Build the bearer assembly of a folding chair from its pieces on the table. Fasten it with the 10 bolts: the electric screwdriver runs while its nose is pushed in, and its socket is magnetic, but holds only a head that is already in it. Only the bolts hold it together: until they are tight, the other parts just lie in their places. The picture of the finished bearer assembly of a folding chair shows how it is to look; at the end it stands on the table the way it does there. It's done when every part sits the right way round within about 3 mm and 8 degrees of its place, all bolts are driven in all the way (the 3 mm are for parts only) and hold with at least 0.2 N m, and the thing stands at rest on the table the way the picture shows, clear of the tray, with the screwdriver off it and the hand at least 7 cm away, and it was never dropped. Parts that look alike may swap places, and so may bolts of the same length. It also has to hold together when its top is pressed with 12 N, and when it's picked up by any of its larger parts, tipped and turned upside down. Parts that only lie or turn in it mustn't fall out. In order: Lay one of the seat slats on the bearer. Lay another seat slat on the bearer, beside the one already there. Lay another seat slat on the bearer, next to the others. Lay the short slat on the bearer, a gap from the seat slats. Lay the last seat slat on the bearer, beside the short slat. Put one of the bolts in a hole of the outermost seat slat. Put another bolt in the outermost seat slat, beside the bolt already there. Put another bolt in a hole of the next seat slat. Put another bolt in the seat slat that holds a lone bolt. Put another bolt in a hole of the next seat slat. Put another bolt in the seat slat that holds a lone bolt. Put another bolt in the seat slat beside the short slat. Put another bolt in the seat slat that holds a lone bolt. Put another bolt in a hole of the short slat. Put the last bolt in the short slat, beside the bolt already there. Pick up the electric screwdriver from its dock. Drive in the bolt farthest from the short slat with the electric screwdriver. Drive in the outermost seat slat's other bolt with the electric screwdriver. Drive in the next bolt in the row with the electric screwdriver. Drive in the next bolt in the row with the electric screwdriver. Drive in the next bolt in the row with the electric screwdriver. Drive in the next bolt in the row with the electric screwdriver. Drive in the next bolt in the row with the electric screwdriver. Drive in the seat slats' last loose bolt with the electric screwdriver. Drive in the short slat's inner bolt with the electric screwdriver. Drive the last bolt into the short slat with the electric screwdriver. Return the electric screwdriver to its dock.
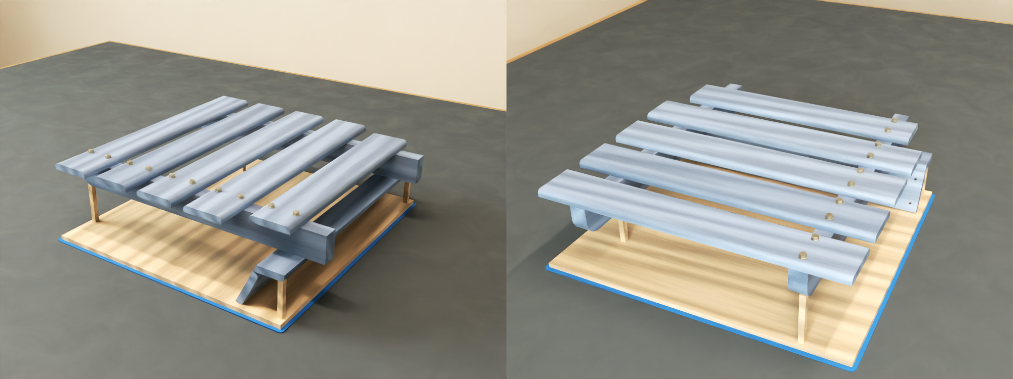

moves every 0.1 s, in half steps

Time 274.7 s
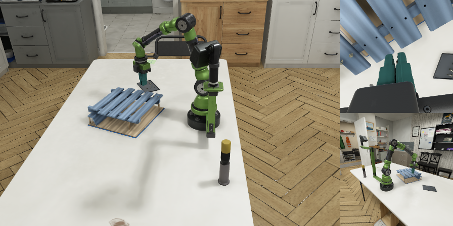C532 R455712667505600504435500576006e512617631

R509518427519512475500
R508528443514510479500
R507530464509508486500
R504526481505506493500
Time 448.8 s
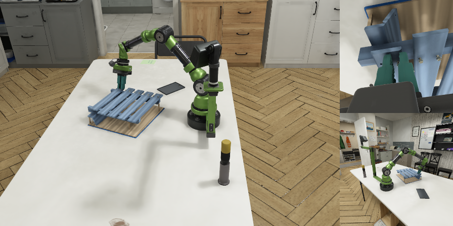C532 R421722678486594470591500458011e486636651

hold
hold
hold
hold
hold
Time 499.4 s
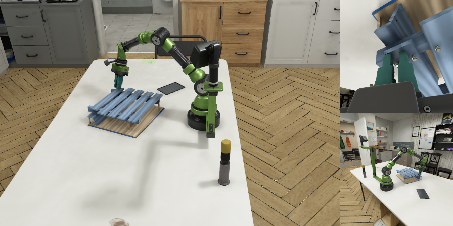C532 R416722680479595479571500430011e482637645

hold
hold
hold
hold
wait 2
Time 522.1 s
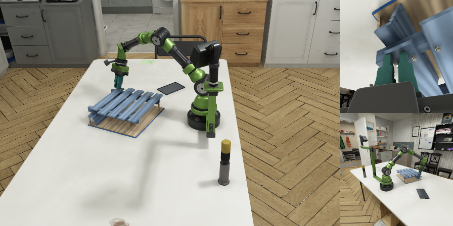C532 R416722680479595479571500430011e482637645

hold
hold
hold
hold
hold
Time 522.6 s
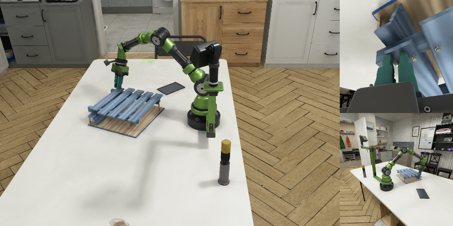C532 R416722680479595479571500430011e482637645

hold
hold
hold
hold
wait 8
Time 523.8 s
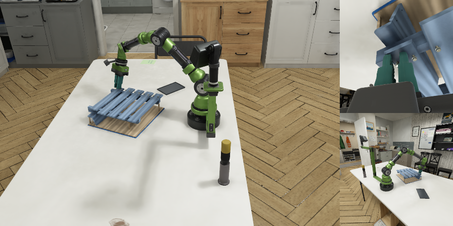C532 R416722680479595479571500430011e482637645

hold
hold
hold
hold
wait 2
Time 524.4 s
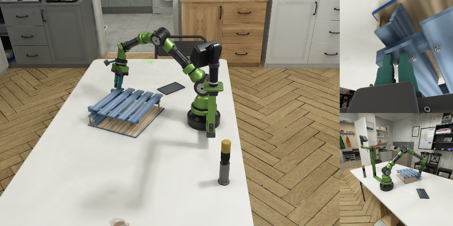C532 R416722680479595479571500430011e482637645

hold
hold
hold
hold
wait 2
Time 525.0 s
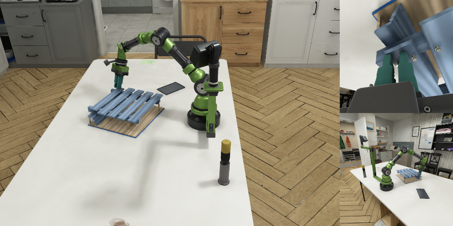C532 R416722680479595479571500430011e482637645

hold
hold
hold
hold
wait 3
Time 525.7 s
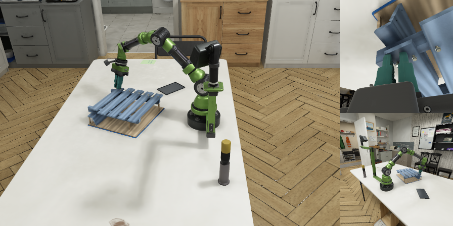C532 R416722680479595479571500430011e482637645

hold
hold
hold
hold
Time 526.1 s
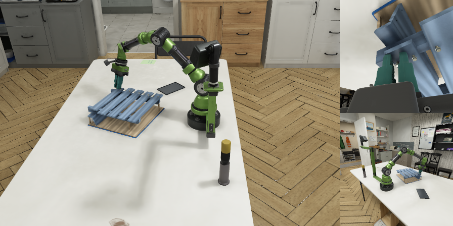C532 R416722680479595479571500430011e482637645

hold
hold
hold
hold
hold
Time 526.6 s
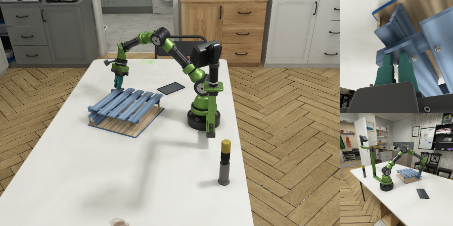C532 R416722680479595479571500430011e482637645

hold
hold
hold
hold
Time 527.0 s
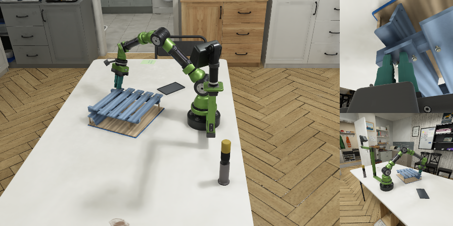C532 R416722680479595479571500430011e482637645

hold
hold
hold
hold
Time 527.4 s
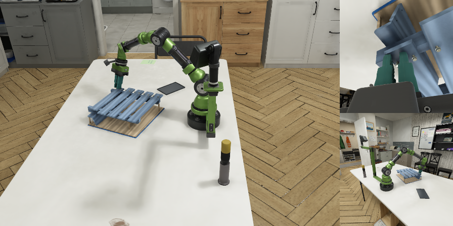C532 R416722680479595479571500430011e482637645

hold
hold
hold
hold
hold
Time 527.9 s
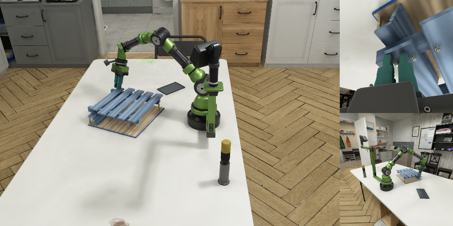C532 R416722680479595479571500430011e482637645

hold
hold
hold
hold
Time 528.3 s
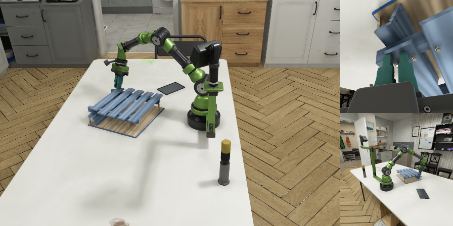C532 R416722680479595479571500430011e482637645

hold
hold
hold
hold
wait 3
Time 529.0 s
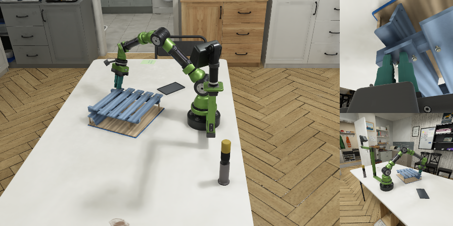C532 R416722680479595479571500430011e482637645

hold
hold
hold
hold
hold
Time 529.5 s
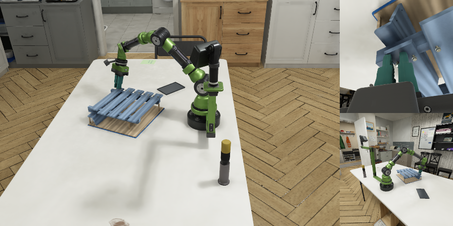C532 R416722680479595479571500430011e482637645

hold
hold
hold
R500496500
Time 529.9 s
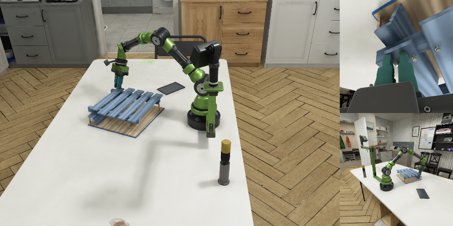C532 R416722680479595479571500430011e482637645

R500490498500500500504
R500476490500494500500
R499464478500484500509
R496454460500472500500
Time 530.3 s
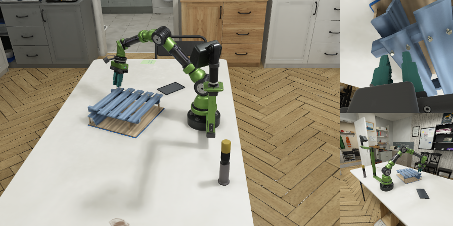C532 R416716677480595477576500435020e483635644

R494448444500460500506
R493452428500450500500
R490460416500444498505
R489468408502440498500
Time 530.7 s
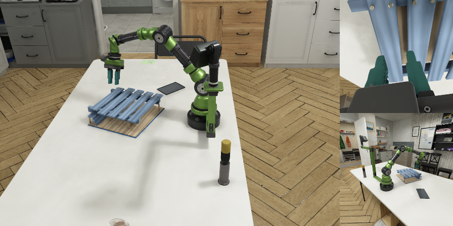C532 R414706661491596472595500469031e485633640

R490474406502440500505
R493478408502442500500
R494482411502442500505
R496482411502440500500
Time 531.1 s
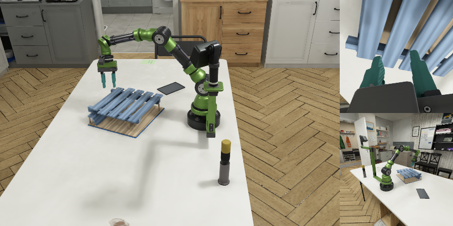C532 R413702643502596472600500507041e484632634

R497482411502440500505
R499480410502442502500
R500482412504442501505
R501482410505442503500
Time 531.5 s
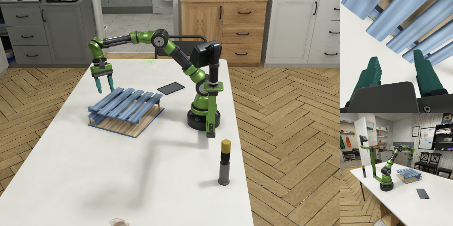C532 R413697622513597479584500554051e482633627

R503484409503442504505
R506484411503440504500
R508486412505440503505
R512486412503442505500
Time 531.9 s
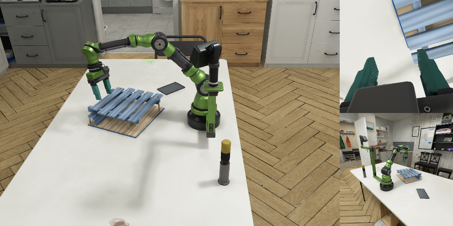C532 R414694602518598490552500585061e481634619

R514486413503442505500
R521484414502442508500
R527488415502442508500
R532488418502442508500
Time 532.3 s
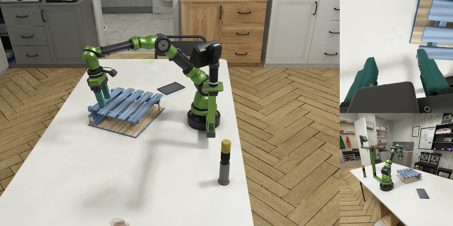C532 R419691584515599498510500599061e483633612

R532488420500442510505
R536488421498442511500
R543488421498442509500
R549488422496442509500
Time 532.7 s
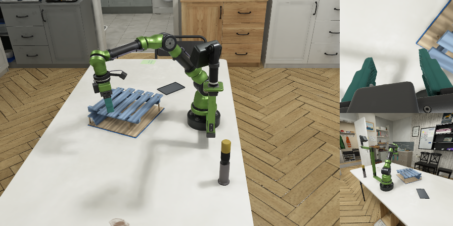C532 R428688567507600502467500594066e489630606

R551490424496442511497
R557490429494444511500
R561490432492444510500
R566490435489442508500
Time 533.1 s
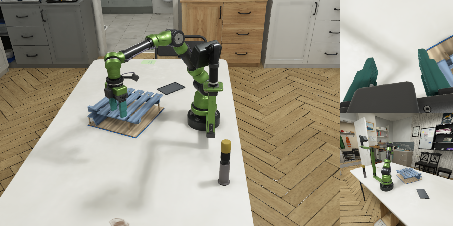C532 R441686552499600499430500572063e497625605

R568494437489442508500
R569494440489444508500
R570494446487444507500
R575492449485442505500
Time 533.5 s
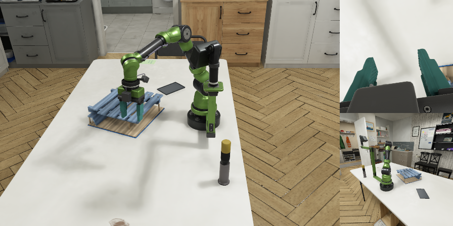C532 R456685539495599488407500536063e505621607

R579492451484442503500
R580494452484444503500
R580498454484444501500
R583500458484444499500
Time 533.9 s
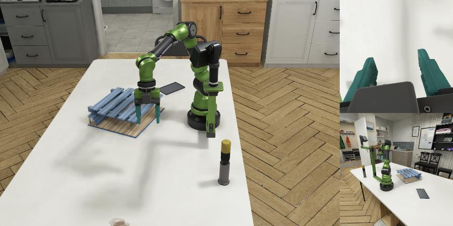C532 R474684529501597476400500493063e511618609

R585500459483444497500
R588500461482444494500
R588500463482444492500
R587498467482444492500
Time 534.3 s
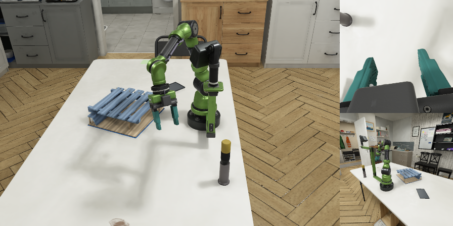C532 R490684522515593468409500458063e513618610

R588498473483444489500
R591500477483444487500
R593502476485446485500
R594504478486446482500
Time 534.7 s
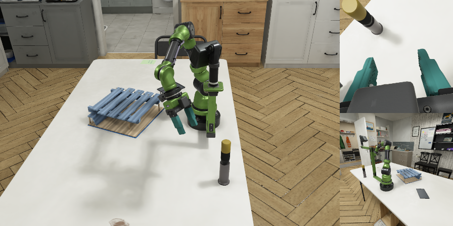C532 R510684516537587468434500425063e509619608

R594506480488444482500
R593510484490444480500
R589516485492446479500
R577520486494452481500
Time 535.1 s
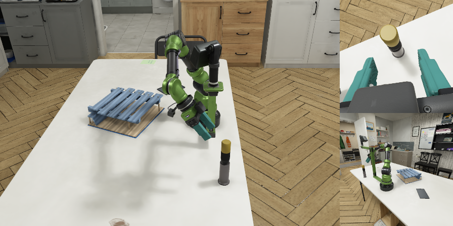C532 R532687512562577484475500403063e499626599

R563526489496460482500
R543526491497472486500
R527524494498484492500
R514514497499494496500
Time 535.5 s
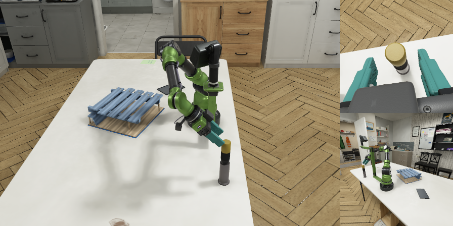C532 R541692511570571495493500400063e494634589

hold
R500500500500500500500
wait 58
R500502500500500500494
R502504502
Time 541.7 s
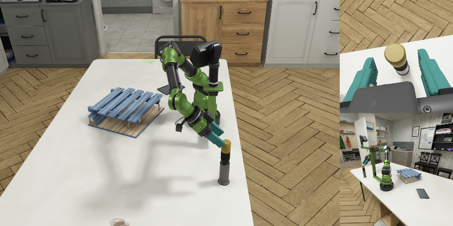C532 R541693511571571495494500400063e493635589

R504510501
R511516502500500500504
R518522500
R523526501
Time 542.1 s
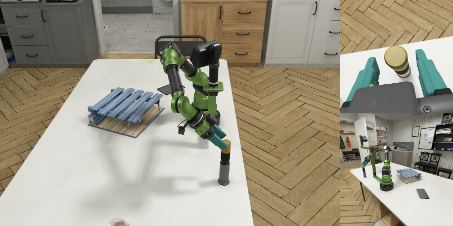C532 R543696511571571496494500400057e493635588

R523526501
R520522500
R516516499
R508508498
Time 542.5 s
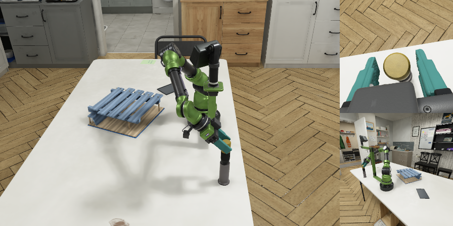C532 R548701511571571496494500400057e494636586

R504504499
hold
hold
R500500500500500500460
R500500500500500500460
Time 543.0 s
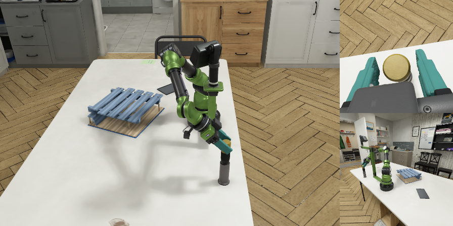C532 R548701511571571496494500400057e494636586

R500500500500500500460
R500500500500500500460
R500500500500500500461
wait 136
R500496500
R500490500
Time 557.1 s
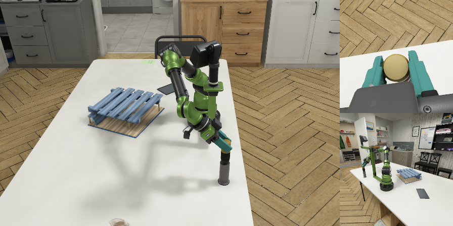C532 R548701511571571495494500400036e494636586

R500476500
R498462500
R498446500
R500436500
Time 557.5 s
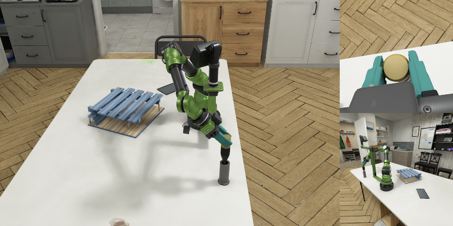C532 R548694511570571496494500400036e495634588

R502432500
R500432500
R494434499500502500500
R483438497500504500500
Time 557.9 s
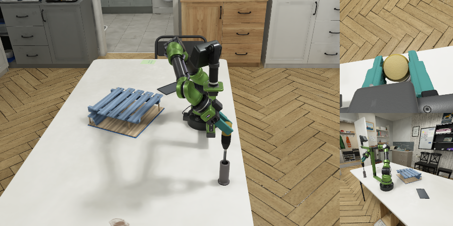C532 R547679511570571495493500400036e499630591

R465444499500512498500
R446454505500520498500
R425466514500530500500
R410476521500538500500
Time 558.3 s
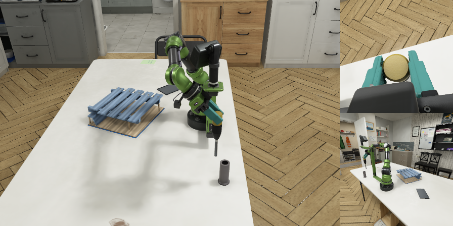C532 R536669512569571485479500402036e499626599

R402486529500542500500
R402490537500544500500
R406490547500544500500
R409492552500546500500
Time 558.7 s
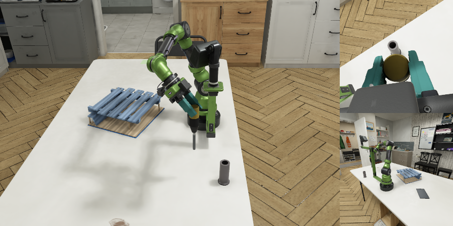C532 R515667520561570463448500415036e506619614

R412494559502546502500
R416494565502546502500
R421496572500546500500
R428498576500546500500
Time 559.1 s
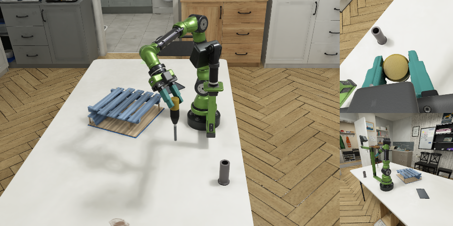C532 R497666534544571444422500438036e527614619

R431498580500546500500
R434500583500544500500
R439500590502544500500
R445500596502542500500
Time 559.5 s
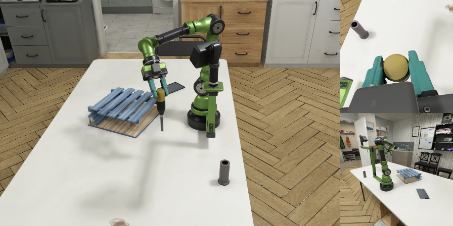C532 R483666552523571433405500468036e543615614

R449500599500542500500
R456500599500542500500
R462500602502540500500
R467500603502540498500
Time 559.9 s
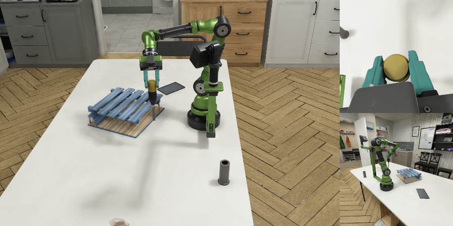C532 R473666573501571429400500499036e549617611

R473500604500538498500
R477502603500538500500e505504485
R482504608500536500500
R485502614502536500500
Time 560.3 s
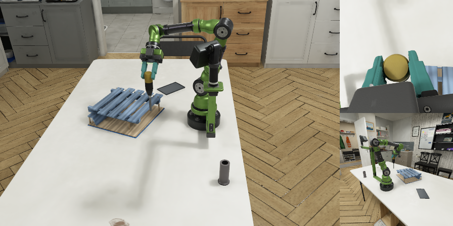C532 R468666593483570431403500524036e551617608

R491504612502534498500
R496508609500532500500
R502510608500530500500e482496502
R509510609500530500500
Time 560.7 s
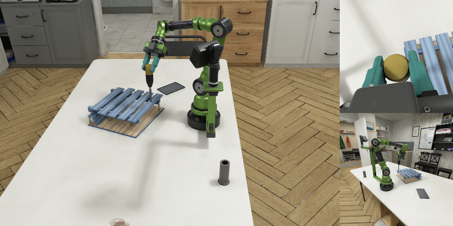C532 R466668619464570438413500550036e548617609

R514514605502528500500
R517520599500526498500
R518524586500520498500
R517526572500516500500
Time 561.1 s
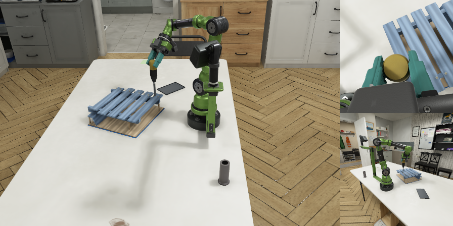C532 R469672641454570446424500565036e544615612

R514524548502510500500
R512518528500506500500
R507508513
hold
